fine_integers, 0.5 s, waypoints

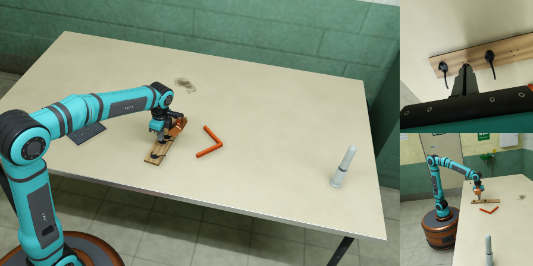R 637 -20 72, 1 1 -100, 96 28 1, 4. Base. Camera -185 -755 1199, 59 39 -71, 60 -80 5
63723,-2026,7163,18883,25046,197,352,0,0,0

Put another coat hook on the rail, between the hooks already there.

63550,-1312,6198,18790,25112,178,516,1,1,1
